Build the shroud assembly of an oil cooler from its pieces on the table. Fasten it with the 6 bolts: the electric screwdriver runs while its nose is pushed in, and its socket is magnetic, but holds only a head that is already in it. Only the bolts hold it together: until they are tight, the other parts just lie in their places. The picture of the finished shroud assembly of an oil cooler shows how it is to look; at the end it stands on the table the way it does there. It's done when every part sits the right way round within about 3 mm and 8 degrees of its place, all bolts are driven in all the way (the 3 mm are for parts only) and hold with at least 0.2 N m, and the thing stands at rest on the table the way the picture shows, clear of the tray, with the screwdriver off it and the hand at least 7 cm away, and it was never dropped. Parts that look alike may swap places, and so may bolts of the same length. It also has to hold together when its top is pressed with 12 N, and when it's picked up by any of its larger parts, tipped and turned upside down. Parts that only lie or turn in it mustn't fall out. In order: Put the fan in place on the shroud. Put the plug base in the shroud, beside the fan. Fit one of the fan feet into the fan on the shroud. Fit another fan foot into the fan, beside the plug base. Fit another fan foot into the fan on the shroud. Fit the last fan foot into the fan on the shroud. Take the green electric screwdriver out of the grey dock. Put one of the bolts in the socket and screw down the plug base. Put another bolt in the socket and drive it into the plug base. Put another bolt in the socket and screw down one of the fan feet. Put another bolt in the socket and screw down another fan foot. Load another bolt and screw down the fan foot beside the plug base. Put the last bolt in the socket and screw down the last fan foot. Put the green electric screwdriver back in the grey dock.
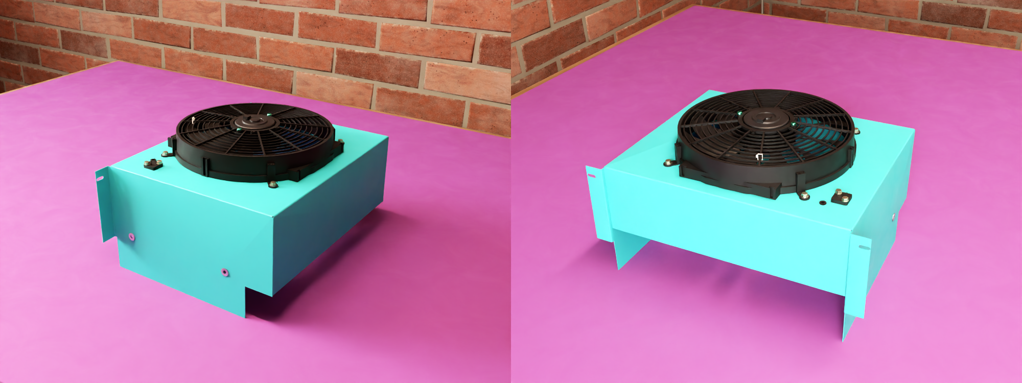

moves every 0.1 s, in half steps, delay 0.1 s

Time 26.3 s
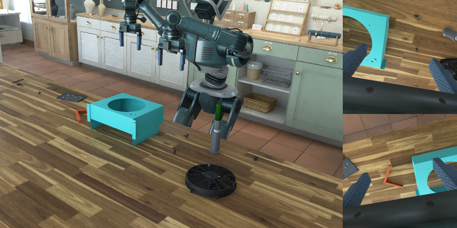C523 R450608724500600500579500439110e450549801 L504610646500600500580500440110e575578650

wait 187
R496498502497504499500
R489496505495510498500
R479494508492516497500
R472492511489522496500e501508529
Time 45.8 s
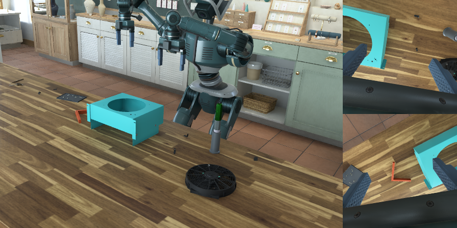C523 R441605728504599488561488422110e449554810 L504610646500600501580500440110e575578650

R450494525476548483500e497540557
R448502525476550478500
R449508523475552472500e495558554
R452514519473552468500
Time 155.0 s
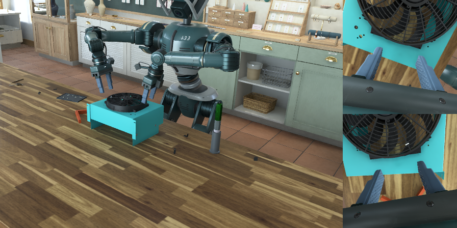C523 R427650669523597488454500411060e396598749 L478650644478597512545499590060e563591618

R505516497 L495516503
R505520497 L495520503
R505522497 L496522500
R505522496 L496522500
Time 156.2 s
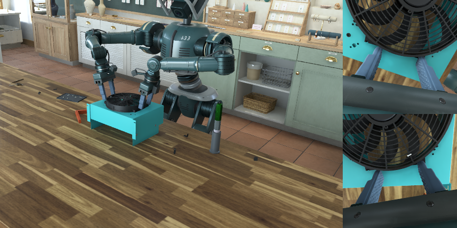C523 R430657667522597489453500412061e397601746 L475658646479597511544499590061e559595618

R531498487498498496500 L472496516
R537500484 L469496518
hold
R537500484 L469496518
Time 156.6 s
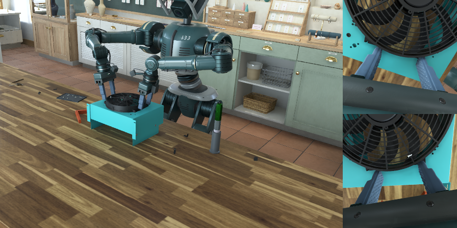C523 R430657667519598490453500412062e398599744 L475658646483598510544499590061e556593618

hold
hold
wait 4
R537496484 L469490519
R536488482494492487500 L470484521504498513500
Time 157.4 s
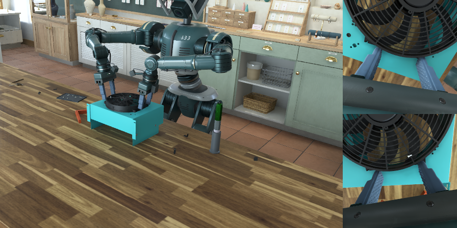C523 R430657667518598491453500412062e398599744 L475658646483598509544499590061e555593618

R533486477494484487500 L473480527505490515500
R532488473494478487500 L476480532505482515500
R532492469495470489500 L476482534505476515500
R531496467495466489500 L476486534503472514500
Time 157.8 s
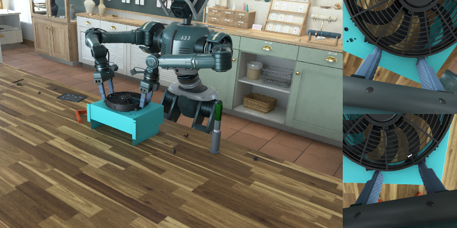C523 R429655664519598493463500407062e398599742 L476656648483598507534499594061e555592618

R533496468496464487500 L475488535503470514500
R534498470497464486500 L474488533503468516500
R537498471498464487500 L470488530502468517500
R540500472498464487500 L470490526501468515500
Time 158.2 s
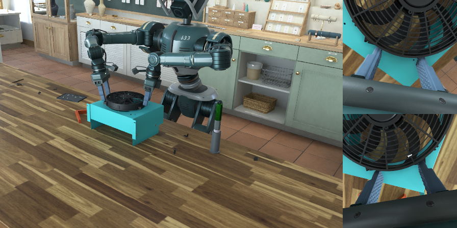C523 R427655658521598497486500401062e400599735 L477656654481598503510499599061e554590619

R541500474498464487500 L468488525498468514500
R540500476500464487500 L467488523498468514500
R540500478503464488500 L465488519499468516500
R543502479503464488500 L466488517497468517500e471490510
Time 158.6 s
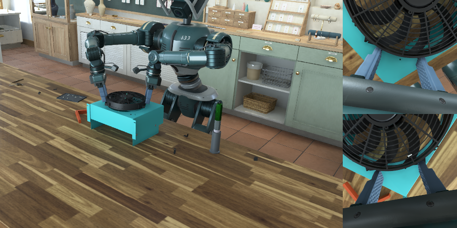C523 R428654653521598502510500401062e404600727 L476656660482598498486500599062e549589620

R546502480503462488500 L465488515496466515500
R545502483504462489500 L463488511495466513500
R546504484504462489500 L461490508495466513500
R545504487504462489500 L461490508495466513500
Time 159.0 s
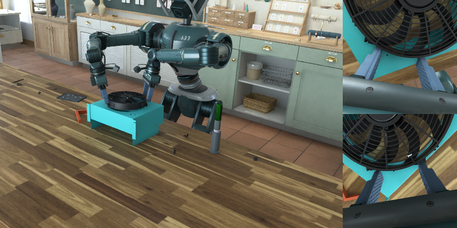C523 R430654647519598508534501406063e409600719 L475656666483598492463501593062e542588622

R544504490504462489500 L461490506494466514500
R545504491505462488500 L461490501494466514500
R546504493506462490500 L460490500493466512500
R544504494506460490500 L459490498493464512500
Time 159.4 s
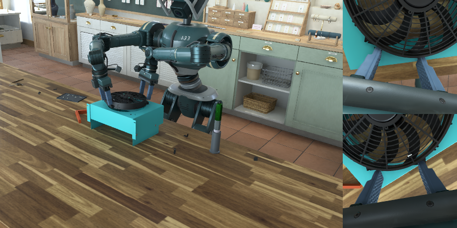C523 R433654642517598512555500417063e414600712 L473656671485598488442501581062e534588625

R543504497506460490500 L460490495493464512500
R544506499509462491500 L460490491492466511500
R543506501509464491500 L460490486492468511500
R540506505509466491500 L463492484492470511500
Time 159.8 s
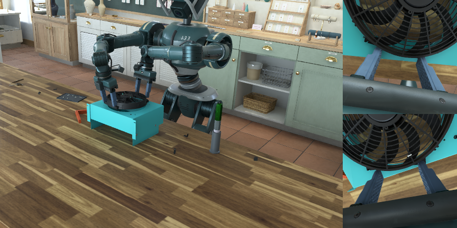C523 R437654637514598516574501432062e421599705 L469656675489598484424502565062e526588629

R536506509508470494500 L466492481491474509500e482488513
R531506514508476494500 L471494476489480510500
R526506516510484493500 L475494472489488510500
hold
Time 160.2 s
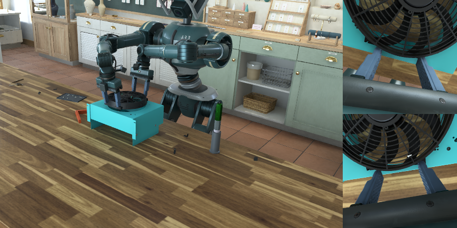C523 R440654635511598517583500445062e425599702 L466656678491598483415501553062e521588632

L482494469488496508500
hold
hold
hold
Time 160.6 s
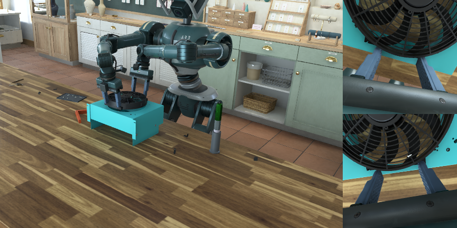C523 R441654635511598517584500445062e425599701 L465656678491598483415501552062e520588633

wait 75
R519508522 L484494468490496507500
R522516518514492493500 L485498465493494508500
R525522515517490494500 L484502463495494509500
R523518515 L484504463
R519512520 L483502466
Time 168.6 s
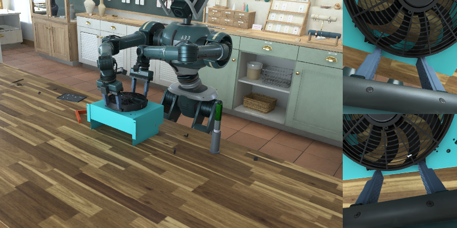C523 R442656634510597520585502447062e428600699 L466657677491599486414499551062e521589632

R514508520508494494500 L484498472490496507500
R512508516 L488498475492498506500
R511506513507496496500 L489498478494498505500
R509504509505498497500 L492498484493498504500
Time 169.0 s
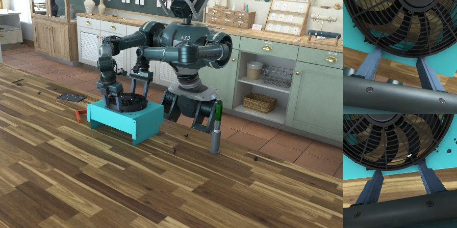C523 R441657634510597520585502447062e429600699 L465658677491599486414499550062e521590632

R505502506504498498500 L494500487495500503500
R503502505504500498500 L496502491
L496502493496500502500
hold
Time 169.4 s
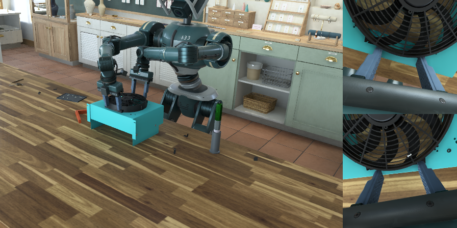C523 R441657634509598520585502447061e429600699 L465658677491599485414499550061e521590632

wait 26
R504502505
hold
hold
hold
hold
R504500503502500499500 L497502495
R503500501 L498502496500500500500
R500500500500500500500
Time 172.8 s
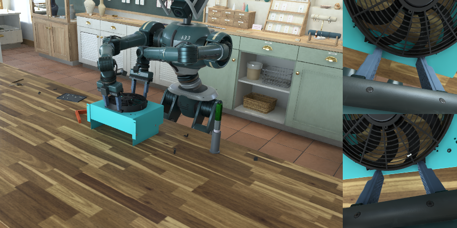C523 R441657634510597520585503447061e429600698 L465658677491598485414500550061e521590632

R498500496 L501502502
R496500493 L504502507
R495494489 L507494510498500501500
R495484489501500497500 L507482510495500503500
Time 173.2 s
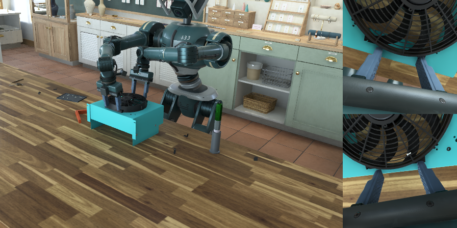C523 R441657633510597520585503447060e430600698 L466658678491598485414500550060e521591632

R496476491502498495500 L504472509493500504500
R496472493 L504466507493500504500
R497474495501498497500 L504470503494500501500
R498478496501498497500 L503478501494500501500
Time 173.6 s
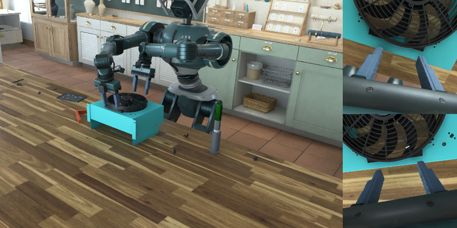C523 R440652631512597521585501448060e434598695 L467653680489597481414500550060e520587633

R499486498 L501488502496500502500
L501494502
hold
hold
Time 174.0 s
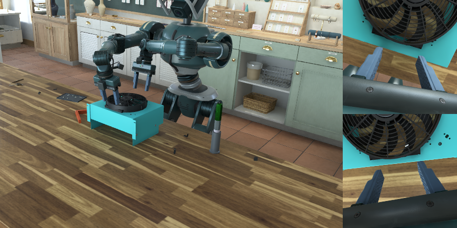C523 R440649631513597522586500449060e436597694 L467650680488597478414501550060e519584634

hold
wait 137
R499498503 L503498496
R495488513 L511488486
R490480529 L523478473
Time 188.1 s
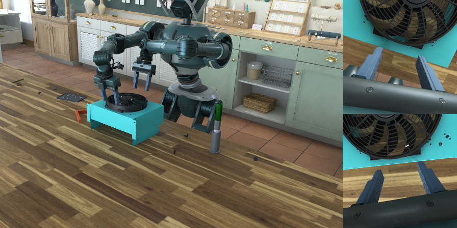C523 R440649631513597522586500449060e435597695 L468649679488597478414501550060e520584634

R483478548 L539476457
R482482564 L552484443
R481490571 L559502442
R481496567 L553518450
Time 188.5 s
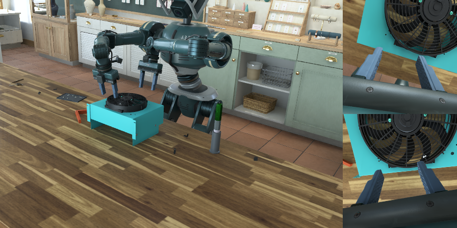C523 R436645642512597521586500449060e422595704 L477645669488597478414500550060e531582627

R483498553 L539524461
R488500535 L523520473
R494500516 L512510488
hold
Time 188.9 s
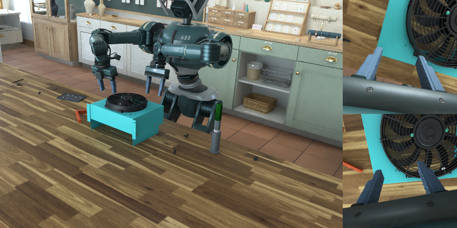C523 R433644652513597521586500449060e412595715 L485649662488597478414500550060e544585622

R501500502502500499500
hold
R500502500
hold
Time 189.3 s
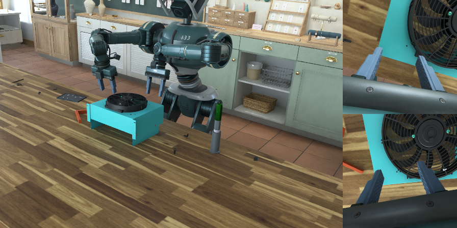C523 R433644653513597522586500448060e411595715 L485650662488597478414501550060e544585621

B500501500
B500504500
B500509500
B501515500
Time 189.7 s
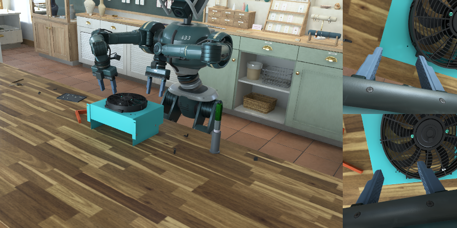C523 R434645652513597522586500449060e412595715 L486650661488597478414501550060e545585621

B501520500
B501524500
B500527501
B501530501
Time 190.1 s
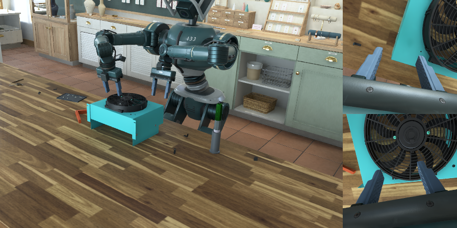C523 R441645646513597522586500449060e419595710 L493650655488597478414501550060e551585616

B501533500
B501535500
L500502500 B501536501
B501536501
